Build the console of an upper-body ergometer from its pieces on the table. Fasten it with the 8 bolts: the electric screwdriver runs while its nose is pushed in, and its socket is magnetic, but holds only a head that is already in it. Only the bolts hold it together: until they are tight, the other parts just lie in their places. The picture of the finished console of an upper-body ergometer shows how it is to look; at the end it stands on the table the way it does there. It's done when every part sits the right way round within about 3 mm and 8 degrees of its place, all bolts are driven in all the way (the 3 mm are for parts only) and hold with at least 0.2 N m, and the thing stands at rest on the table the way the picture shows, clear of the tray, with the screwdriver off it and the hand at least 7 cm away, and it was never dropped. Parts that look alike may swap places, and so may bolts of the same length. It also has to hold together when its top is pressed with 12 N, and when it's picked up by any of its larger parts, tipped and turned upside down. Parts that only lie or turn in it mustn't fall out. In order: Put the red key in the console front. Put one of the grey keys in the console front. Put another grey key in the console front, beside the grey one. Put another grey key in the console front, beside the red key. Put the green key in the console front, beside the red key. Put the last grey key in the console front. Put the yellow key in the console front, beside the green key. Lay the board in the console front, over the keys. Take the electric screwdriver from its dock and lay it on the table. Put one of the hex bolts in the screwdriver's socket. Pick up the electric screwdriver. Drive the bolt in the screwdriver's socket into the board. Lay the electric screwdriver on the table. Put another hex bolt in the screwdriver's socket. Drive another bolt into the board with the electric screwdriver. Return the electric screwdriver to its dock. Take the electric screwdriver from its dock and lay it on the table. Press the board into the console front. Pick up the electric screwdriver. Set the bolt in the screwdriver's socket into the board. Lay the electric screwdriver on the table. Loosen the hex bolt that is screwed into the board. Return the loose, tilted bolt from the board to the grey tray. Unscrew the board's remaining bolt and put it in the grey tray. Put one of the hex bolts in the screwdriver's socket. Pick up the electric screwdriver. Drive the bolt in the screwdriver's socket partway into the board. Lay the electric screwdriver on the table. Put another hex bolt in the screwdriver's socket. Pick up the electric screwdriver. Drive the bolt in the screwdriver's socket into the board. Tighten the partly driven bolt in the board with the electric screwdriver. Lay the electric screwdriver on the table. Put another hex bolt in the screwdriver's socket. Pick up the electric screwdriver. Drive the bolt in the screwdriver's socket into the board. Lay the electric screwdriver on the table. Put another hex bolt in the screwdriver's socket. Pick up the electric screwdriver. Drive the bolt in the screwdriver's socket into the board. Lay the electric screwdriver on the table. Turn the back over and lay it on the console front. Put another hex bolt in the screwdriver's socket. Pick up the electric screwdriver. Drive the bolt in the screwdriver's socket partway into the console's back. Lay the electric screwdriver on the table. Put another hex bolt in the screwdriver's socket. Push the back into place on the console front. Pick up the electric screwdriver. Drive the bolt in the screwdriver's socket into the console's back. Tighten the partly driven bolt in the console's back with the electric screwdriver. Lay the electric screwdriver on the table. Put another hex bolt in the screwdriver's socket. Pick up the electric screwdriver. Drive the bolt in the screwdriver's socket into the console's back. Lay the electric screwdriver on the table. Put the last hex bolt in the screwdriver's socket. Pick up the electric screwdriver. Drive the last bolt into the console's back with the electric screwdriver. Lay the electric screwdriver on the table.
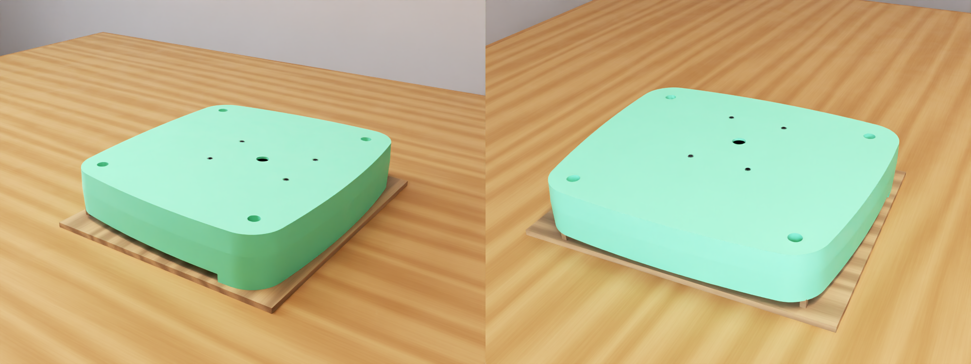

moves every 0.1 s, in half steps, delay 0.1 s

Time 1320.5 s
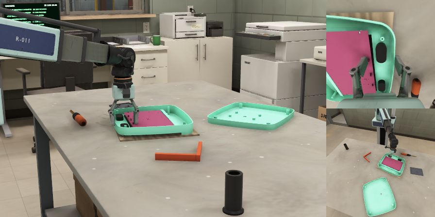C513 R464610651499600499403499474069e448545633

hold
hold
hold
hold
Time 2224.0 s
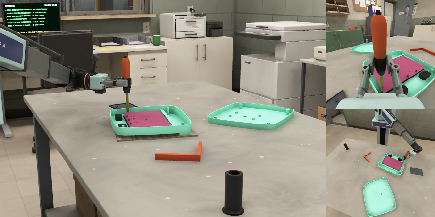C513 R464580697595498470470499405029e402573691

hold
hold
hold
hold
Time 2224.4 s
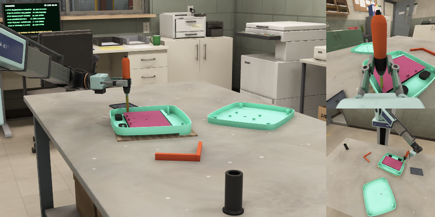C513 R464580697595498470470499405029e402573691

R500500500
R500498500
R500498500
hold
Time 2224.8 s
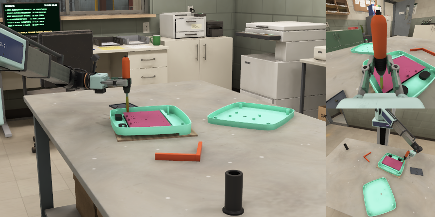C513 R464579697595498470470499405029e402573691

R500500500
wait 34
R500482500
R500454500
R499434498
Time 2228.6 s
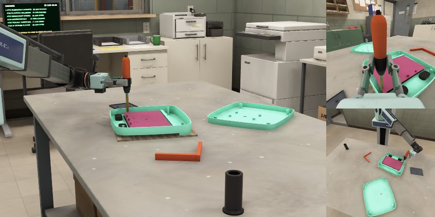C513 R464578697595499470470498405029e402572691

R499434496
R491454499507500506500
R478476498517500517500
R462502496531502529500
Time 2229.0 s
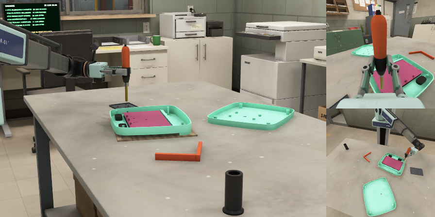C513 R464569697595502470470500405029e402563691

R450524494541504538500
R444540494545506543500
R440548495546510546500
R442550495547512548500
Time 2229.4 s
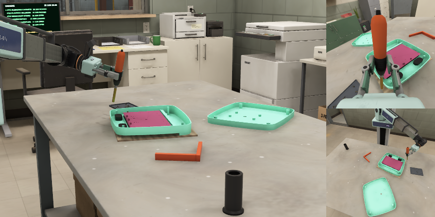C513 R455573696591530471466515407029e397552689

R440550495545516549500
R440550494545518549500
R437552492543520550500
R437550492541522550500
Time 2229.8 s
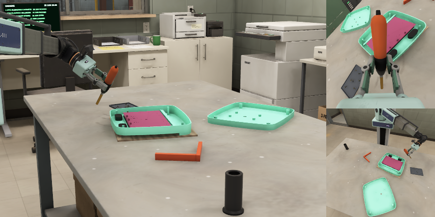C513 R445583695575562476451527417029e395544685

R435552493537524552500
R436552495536528553500
R438550494534530553500
R440546494532530554500
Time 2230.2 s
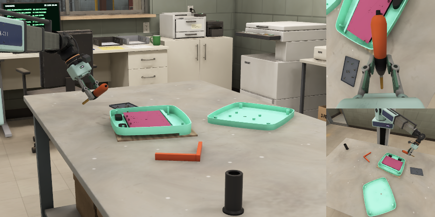C513 R433593693548586483431526432029e397540680

R440546494530530555500
R442546495525530553500
R445546496522528550500
R455546496515524539500
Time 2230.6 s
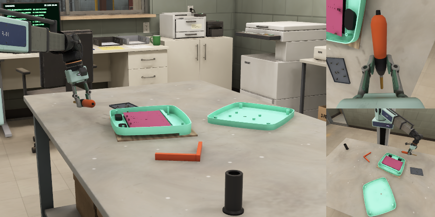C513 R422602692516598493414511450029e403540674

R471548496508516527500
R484548498504508516500
R495546498
R499538498
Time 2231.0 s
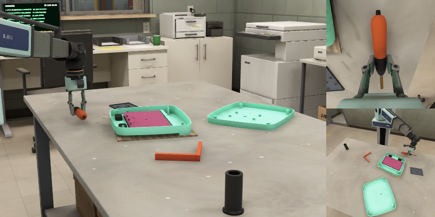C513 R416611692500600498409499458029e407546671

R502528499
hold
R500506500
R500500500
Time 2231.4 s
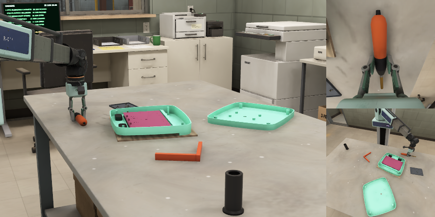C513 R416615692499600498409499459029e408551670

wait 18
R500502500500500500515
hold
hold
hold
R500496500
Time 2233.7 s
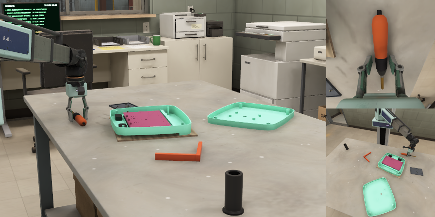C513 R416616692499600498409499459045e408551670

R500478500
R503460503500502500500
R511444513500510500500
R526444528500524500492
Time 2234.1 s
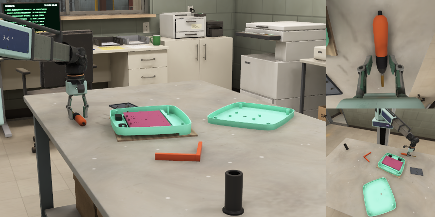C513 R416613692499600498409499459045e408548670

R544460552500544500500
R560482571500560500486
R571496582502568499500
R578502583502572499493
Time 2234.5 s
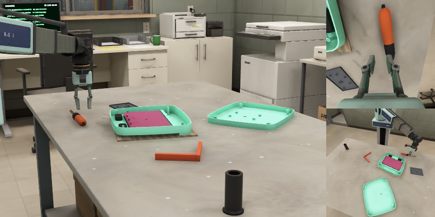C513 R423605699499600498402499480031e414542678

R578502583502572499500
R576502584502572499495
R577502586502572499500
R577502586502572499494
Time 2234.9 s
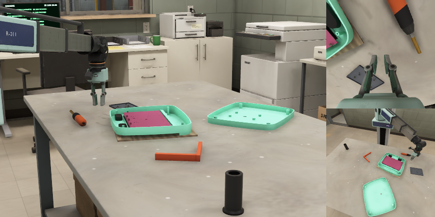C513 R435605713498600499403499522018e426543693

R576502584502572499500
R573504583500572500500
R565510573500564500497
R554518561502550499500
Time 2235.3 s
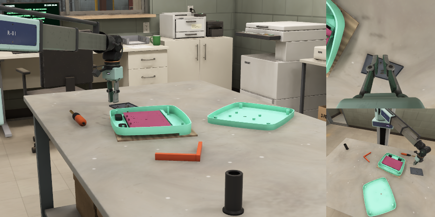C513 R448606728498600500421499561012e438543708

R535528540501532497500
R519532521
R507524508500506500500
hold
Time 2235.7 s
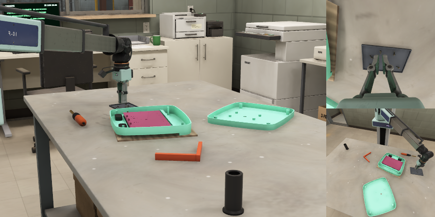C513 R455610736498600500438499578008e445547717

hold
R500502500
hold
hold
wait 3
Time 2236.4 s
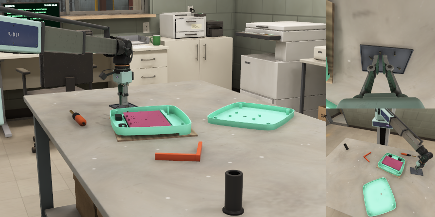C513 R455612737498600500438499579008e446549717

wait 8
R500502500
R503510501
R503520501502498499500
R503526501
R500524500
R500514500
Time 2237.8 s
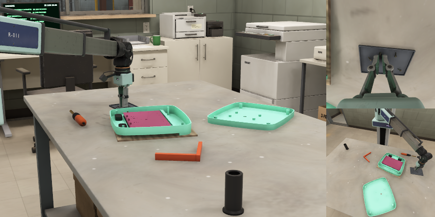C513 R455614737498600500438499578008e446551717

hold
hold
R500504500500500500495
hold
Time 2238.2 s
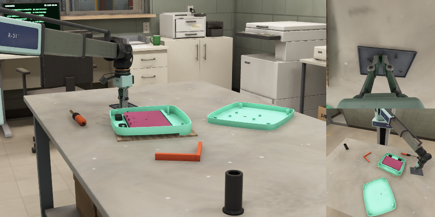C513 R455616737498600501438498578008e446552717

hold
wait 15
R501498502
R501482502
R496468500501496497500
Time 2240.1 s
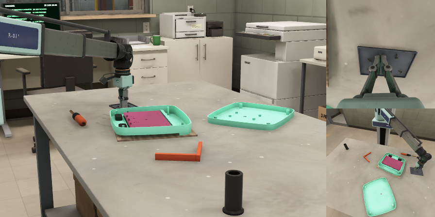C513 R455616737498600501438498578002e446552717

R479460495503486492500
R458468491505474485500
R433482488508458476500
R417492485511448468500
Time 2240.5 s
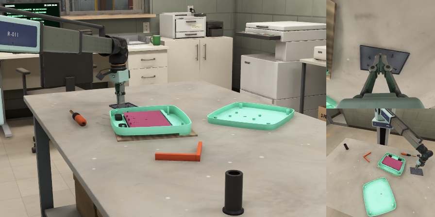C513 R451610736504600503430500572002e441547715

R407496483512442465500
R407498483512440465500
R407498483512440465500
R407496483515440466500
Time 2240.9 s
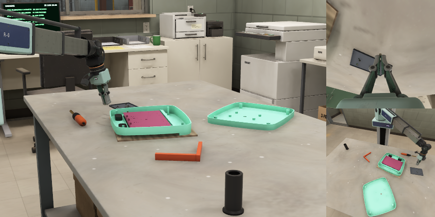C513 R437609733521597515411513544002e419548705

R405494483515440466500
R405496481512440465500
R403500482512440465500
R400500481512440465500
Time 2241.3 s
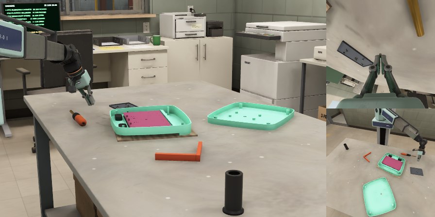C513 R421609731532589532405530513002e398551691

R400500481513440467500
R407500481513444467500
R427508483511456474500
R449518485508468482500
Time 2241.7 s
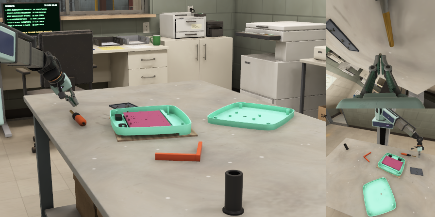C513 R405608728535579551414549484002e382555677

R476526488
R490528491501492497500
R500520494
hold
